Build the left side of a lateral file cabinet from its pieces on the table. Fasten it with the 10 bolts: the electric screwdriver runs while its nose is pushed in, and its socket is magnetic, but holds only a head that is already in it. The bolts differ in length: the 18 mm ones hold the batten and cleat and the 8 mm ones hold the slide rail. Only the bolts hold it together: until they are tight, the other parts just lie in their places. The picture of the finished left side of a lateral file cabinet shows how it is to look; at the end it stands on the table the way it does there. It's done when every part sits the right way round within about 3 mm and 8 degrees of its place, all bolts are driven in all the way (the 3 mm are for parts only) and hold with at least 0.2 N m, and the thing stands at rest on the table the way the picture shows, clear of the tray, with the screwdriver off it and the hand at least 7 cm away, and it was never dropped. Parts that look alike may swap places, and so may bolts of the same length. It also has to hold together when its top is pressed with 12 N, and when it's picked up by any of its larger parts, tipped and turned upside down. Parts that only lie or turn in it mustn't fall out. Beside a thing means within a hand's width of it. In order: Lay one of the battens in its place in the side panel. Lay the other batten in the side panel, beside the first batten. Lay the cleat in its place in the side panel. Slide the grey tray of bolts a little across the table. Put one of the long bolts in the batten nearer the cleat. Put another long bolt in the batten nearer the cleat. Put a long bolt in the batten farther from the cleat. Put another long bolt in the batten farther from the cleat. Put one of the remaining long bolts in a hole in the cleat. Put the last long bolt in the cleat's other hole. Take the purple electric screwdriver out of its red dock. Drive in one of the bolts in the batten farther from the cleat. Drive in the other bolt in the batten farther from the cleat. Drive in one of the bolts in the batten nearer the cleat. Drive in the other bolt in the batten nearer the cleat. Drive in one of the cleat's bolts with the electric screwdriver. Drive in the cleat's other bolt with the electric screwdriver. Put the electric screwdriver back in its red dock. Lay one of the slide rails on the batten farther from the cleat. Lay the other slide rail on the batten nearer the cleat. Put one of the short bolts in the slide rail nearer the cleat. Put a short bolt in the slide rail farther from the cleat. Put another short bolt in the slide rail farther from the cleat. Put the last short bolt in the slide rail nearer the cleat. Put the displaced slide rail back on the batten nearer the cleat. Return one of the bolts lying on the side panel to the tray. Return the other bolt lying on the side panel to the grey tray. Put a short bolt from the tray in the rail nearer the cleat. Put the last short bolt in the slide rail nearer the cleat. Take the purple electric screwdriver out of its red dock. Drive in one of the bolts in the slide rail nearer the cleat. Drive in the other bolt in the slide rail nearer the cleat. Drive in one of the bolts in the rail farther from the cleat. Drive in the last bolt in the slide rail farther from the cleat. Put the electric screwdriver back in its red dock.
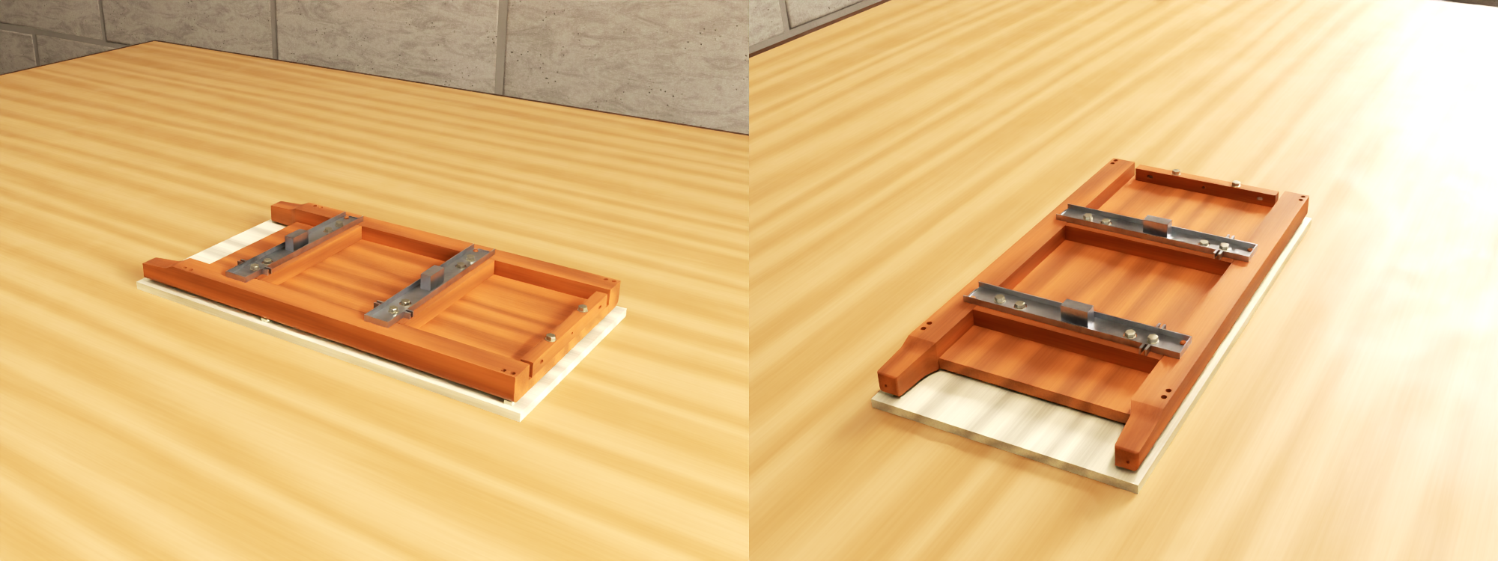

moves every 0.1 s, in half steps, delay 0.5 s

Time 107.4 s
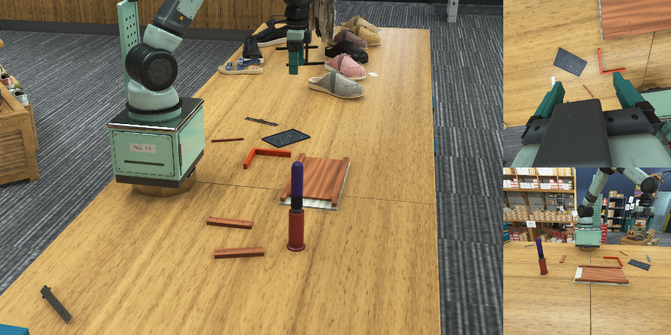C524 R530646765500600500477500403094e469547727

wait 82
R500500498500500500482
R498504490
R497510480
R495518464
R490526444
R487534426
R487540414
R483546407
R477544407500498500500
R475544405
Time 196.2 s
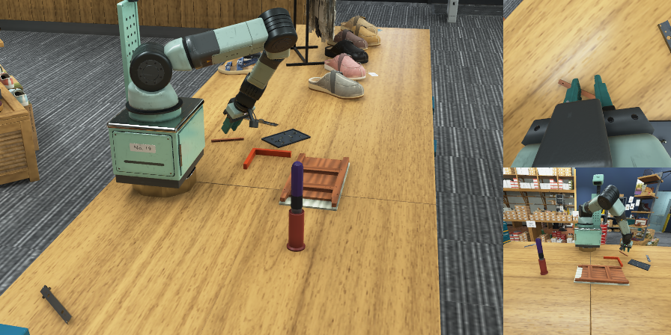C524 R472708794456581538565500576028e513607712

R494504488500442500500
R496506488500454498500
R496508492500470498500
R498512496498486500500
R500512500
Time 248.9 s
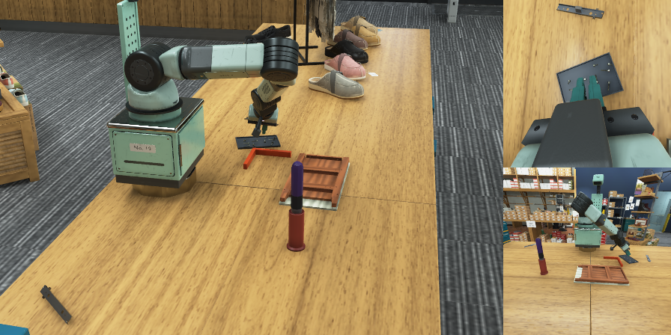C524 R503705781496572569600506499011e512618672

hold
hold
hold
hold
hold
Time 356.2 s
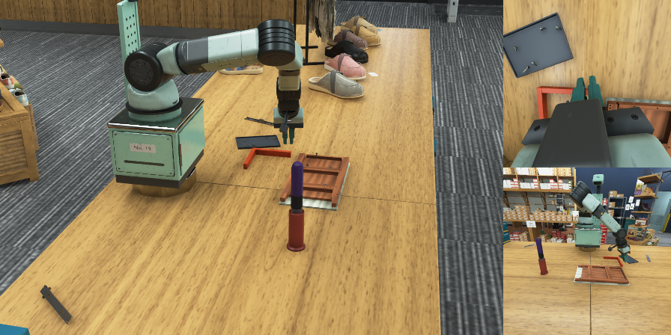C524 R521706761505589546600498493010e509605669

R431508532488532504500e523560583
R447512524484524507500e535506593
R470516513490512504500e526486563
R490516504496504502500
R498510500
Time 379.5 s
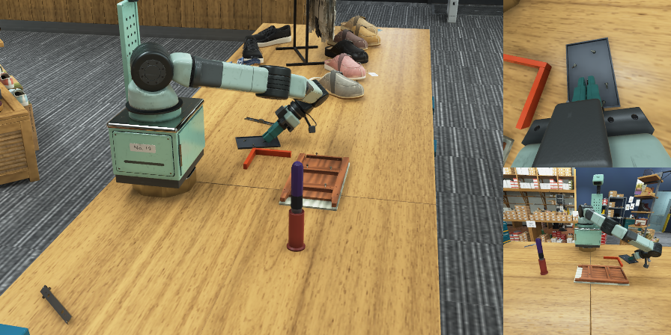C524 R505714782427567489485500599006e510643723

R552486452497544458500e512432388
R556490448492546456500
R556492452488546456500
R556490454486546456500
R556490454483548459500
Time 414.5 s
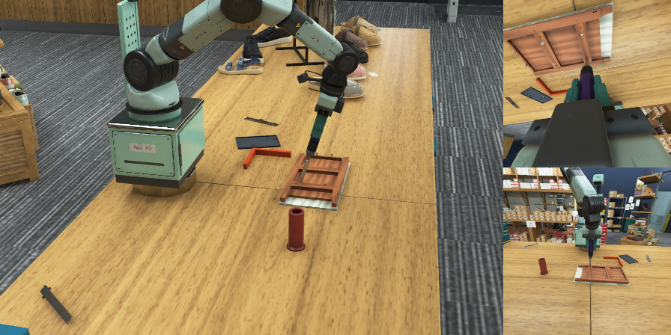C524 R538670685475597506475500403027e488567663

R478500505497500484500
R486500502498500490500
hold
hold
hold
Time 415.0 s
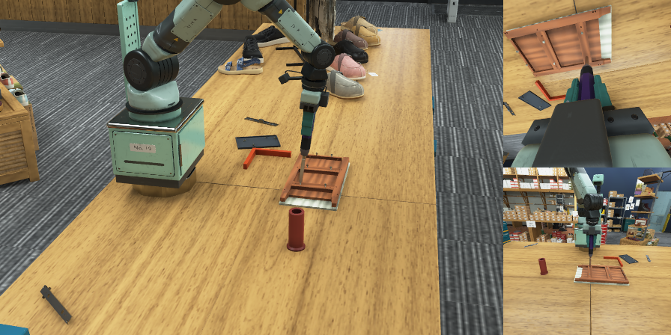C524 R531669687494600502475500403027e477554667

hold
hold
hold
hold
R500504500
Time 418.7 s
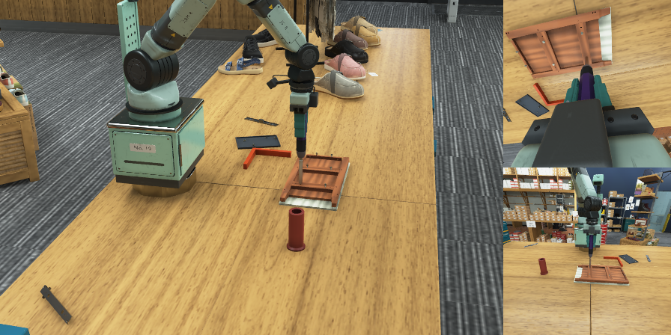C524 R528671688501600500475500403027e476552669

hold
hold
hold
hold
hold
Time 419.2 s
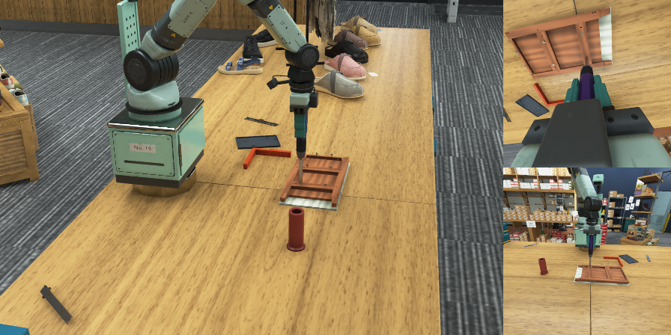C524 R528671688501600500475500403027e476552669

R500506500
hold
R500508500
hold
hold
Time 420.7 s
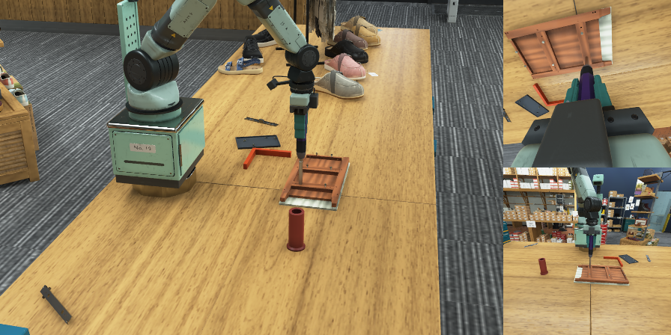C524 R528671688501600500475500403027e476553669

hold
hold
hold
R500508500
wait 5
Re516474608
hold
hold
hold
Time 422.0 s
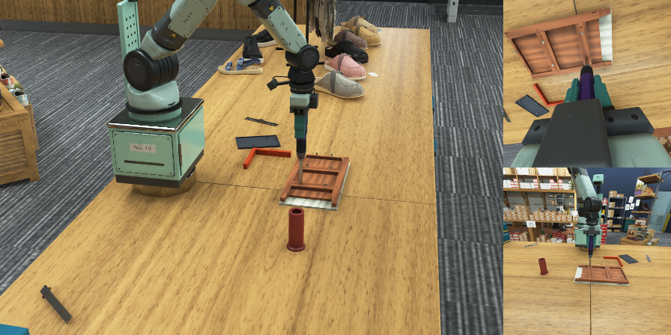C524 R528671688501600500475500403027e476553669

hold
hold
hold
hold
hold
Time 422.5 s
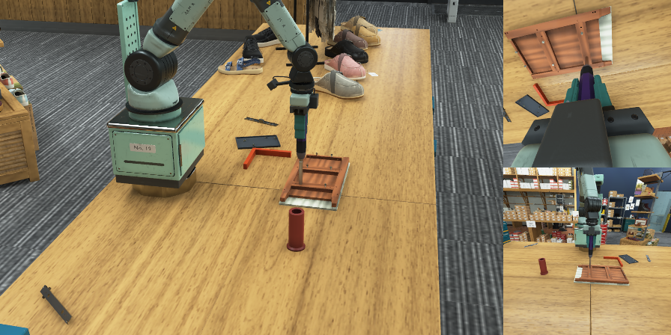C524 R528671688500600500475500403027e477549682

hold
hold
hold
hold
hold
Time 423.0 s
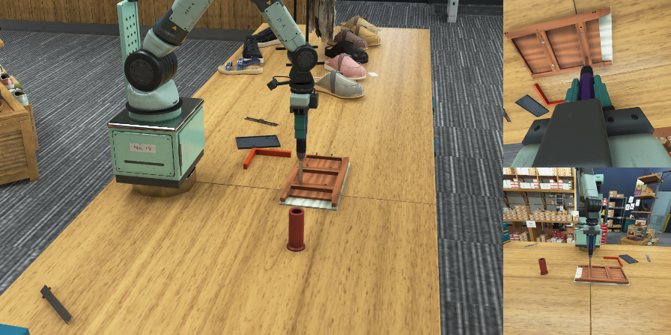C524 R528671688500600500475500403027e477549682

hold
hold
hold
hold
hold
hold
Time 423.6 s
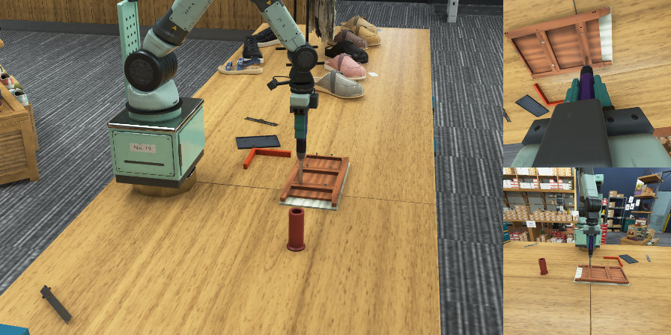C524 R528671688500600500475500403027e477549682

hold
hold
hold
hold
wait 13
R500506500
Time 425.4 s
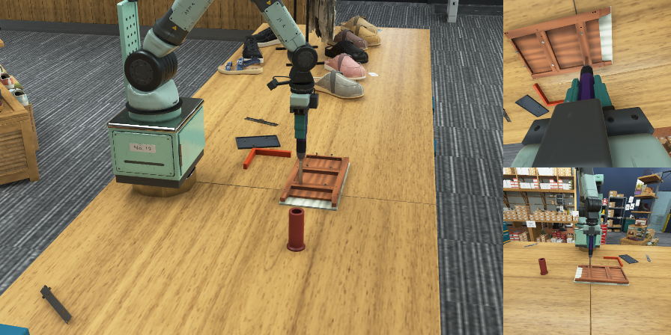C524 R528671688500600500475500403027e477549682

R504502498502500504500
R512496496502500508500
R522498493505500516500
R532502491507500524500
R540504489507500528500
R542506489507500528500
R540510489507500526500
R536510491505500524500
R526508493505500516500
R516504495502500508500
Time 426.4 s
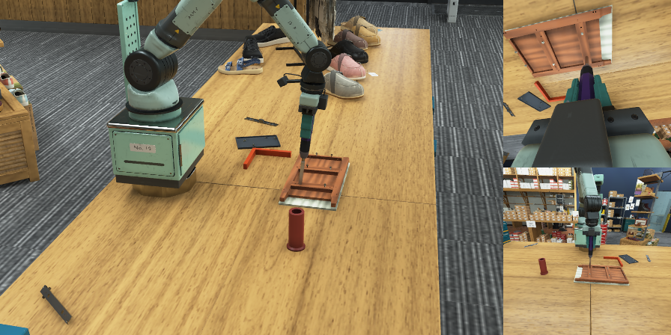C524 R534671686485599505475501403027e486558678

R508500498500500502500
R504494500
R500488500
R500482500500500496500
R512476498498500494500
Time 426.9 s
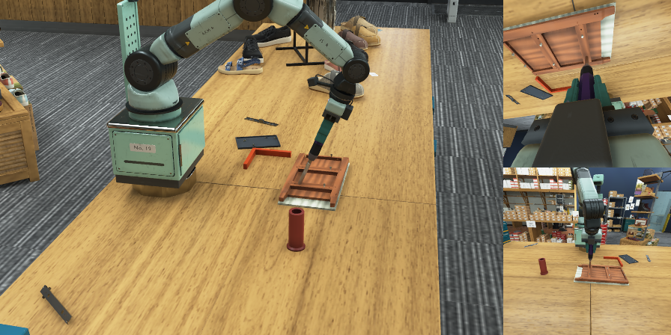C524 R542673684463592510475501403027e498573675

R528474493498500492500
R548482488498500490500
R561490484498500490500
R559496484498500492500
R550498488498500494500
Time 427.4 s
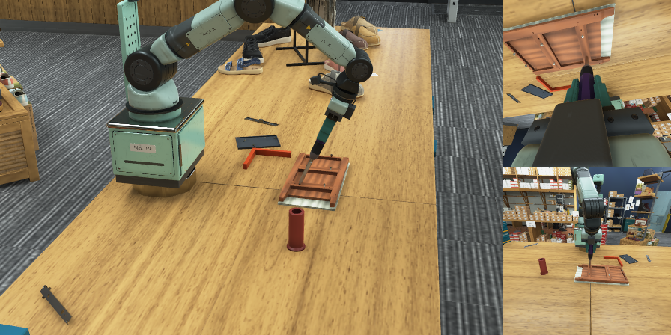C524 R543670684465593510475500403027e496570676

R534500493500500496500
R520502495
R508502498500500498500
R500502500
hold
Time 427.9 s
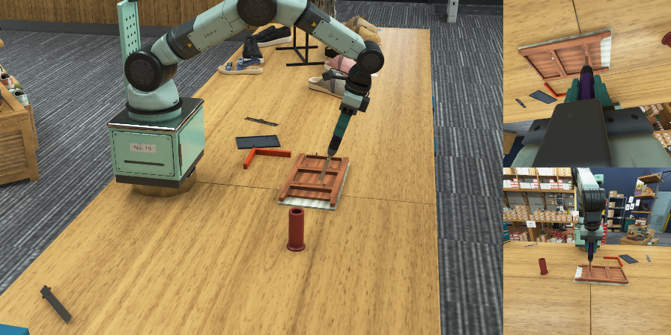C524 R557667680472596508475500403027e500576677

hold
hold
hold
hold
hold
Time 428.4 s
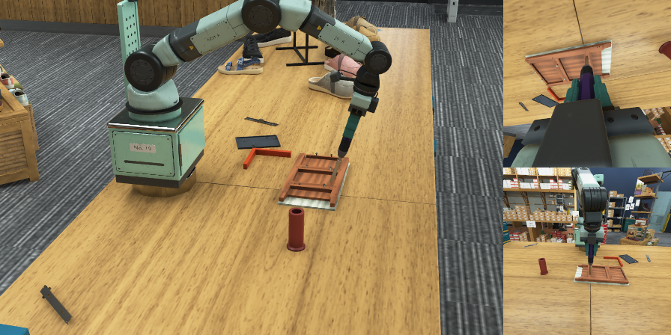C524 R561668680474596507475501403027e501578677

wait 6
R496500500
R490500502
R488500502
R488500500
R488500500
R490500502
R496500502
R500502500
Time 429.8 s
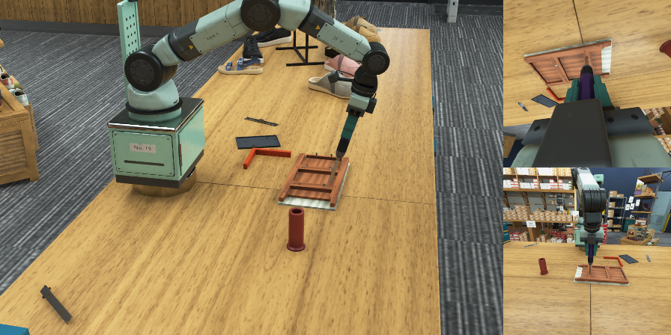C524 R559668680474596507475501403027e500577676

R500504500
R500504500
R500504500
hold
R500498500
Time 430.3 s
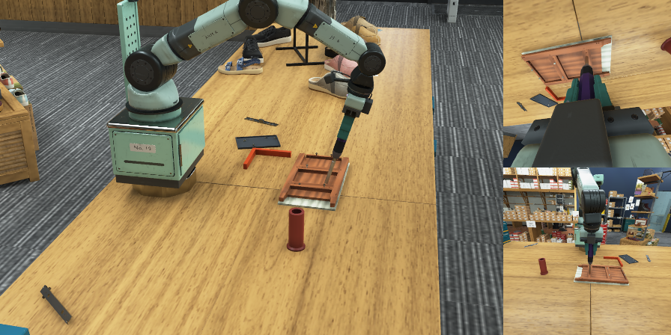C524 R557669680474596507475501403027e500575676

hold
hold
hold
hold
hold
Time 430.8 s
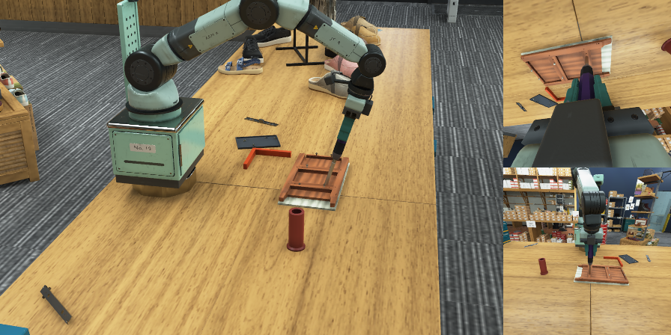C524 R557670680474596507475501403027e500576676

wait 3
R498498500
R496500500
R496500500
R494500502
R494500502
R494500502
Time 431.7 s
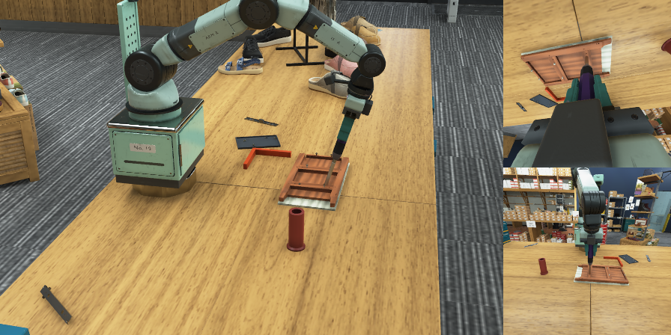C524 R557670680474596507475501403027e500576676

R492500502500500498500
R486498504498500494500
R478498507496500488500
R470496507495500480500
R466494509495500478500
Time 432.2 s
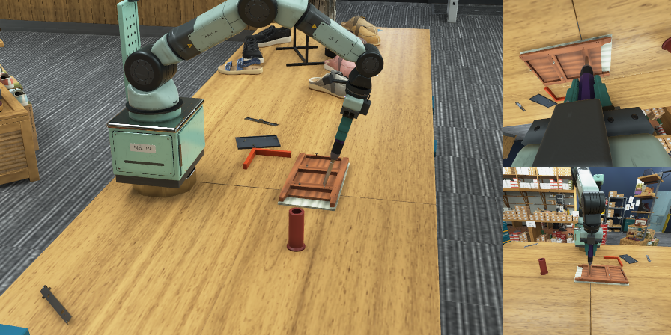C524 R556670681475596507475500403027e499574676

R466496509493500478500
R474496509495500484500
R484498505498500490500
R492498502500500496500
hold
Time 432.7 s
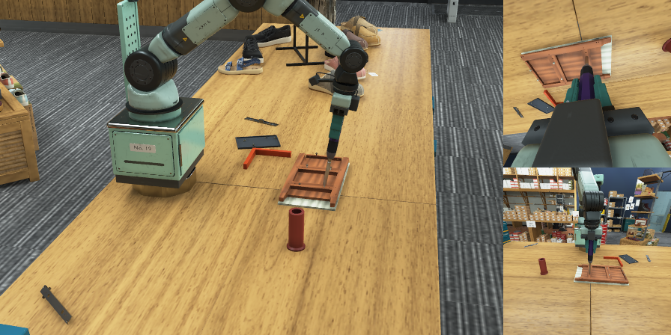C524 R549669682490599503475501403027e490562678

R500498500500500500500
hold
R500498500
hold
hold
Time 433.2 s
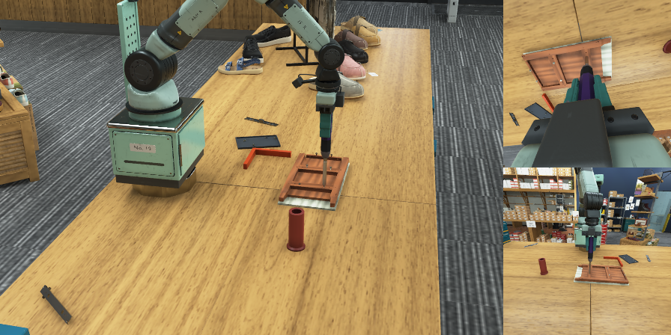C524 R545669683500600500475500403027e485556680

hold
R500504500
R500512500
R500516500
R498514500
R498510500
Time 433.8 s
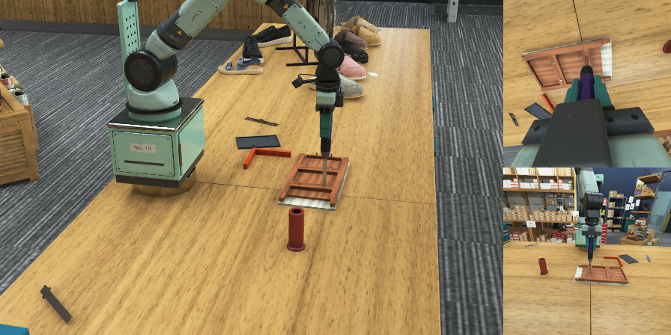C524 R545669683500600500475500403027e485556680

R498508502
hold
hold
R498510500
hold
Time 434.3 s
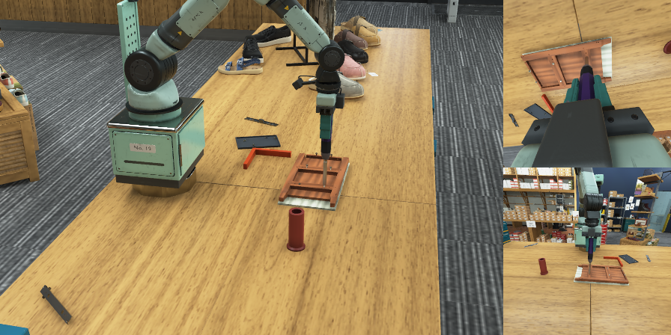C524 R546670683500600500475500403027e485556680

hold
hold
hold
hold
hold
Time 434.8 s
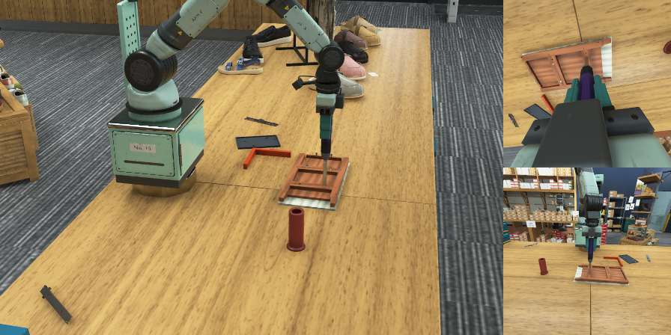C524 R546670683500600500475500403027e485557680

R498510500
hold
hold
hold
hold
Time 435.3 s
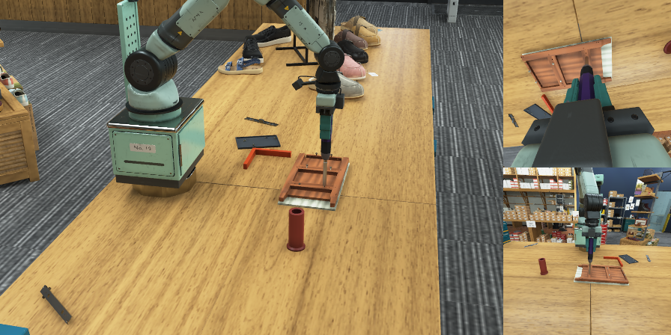C524 R546670683500600500475500403027e485557680

hold
hold
hold
R498510500
hold
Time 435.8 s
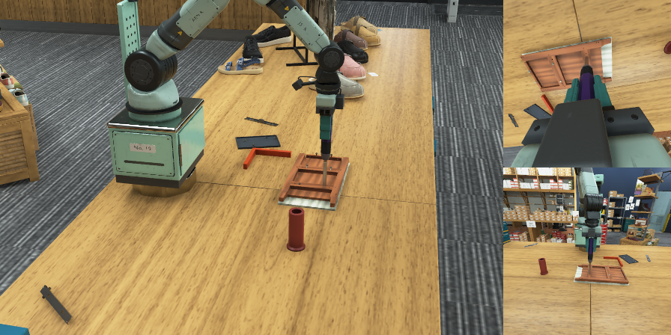C524 R546670683500600500475500403027e486557680

hold
hold
hold
hold
hold
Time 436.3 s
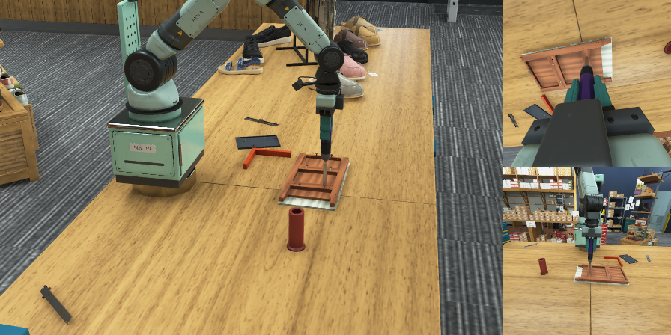C524 R546671683500600500475500403027e486557680

hold
R498510500
hold
hold
hold
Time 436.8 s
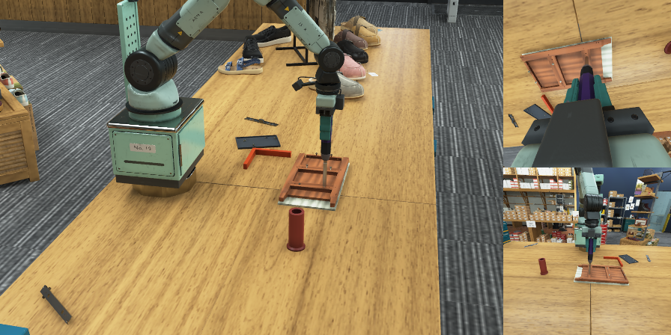C524 R546671683500600500475500403027e486557680

hold
hold
hold
hold
R498510502
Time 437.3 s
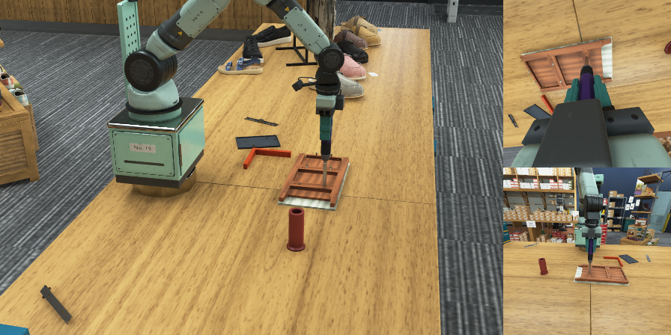C524 R546671683500600500475500403027e486557680

hold
R498508500
hold
hold
hold
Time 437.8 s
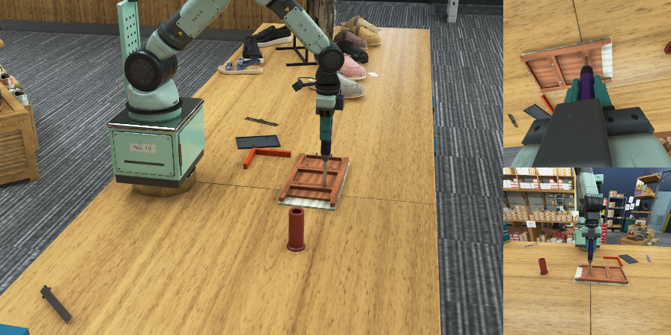C524 R546671683500600500475500403027e486557680

R498510500
hold
hold
R498508500
hold
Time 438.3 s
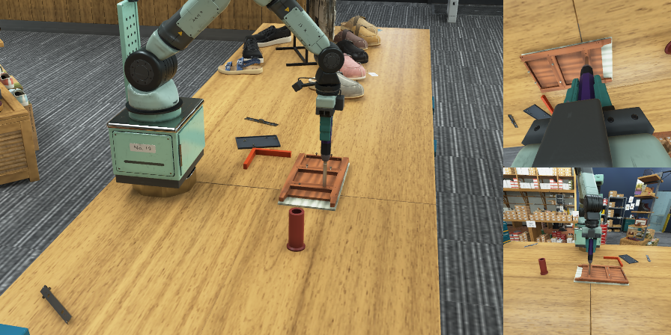C524 R546671683500600500475500403027e486557680

hold
hold
hold
hold
hold
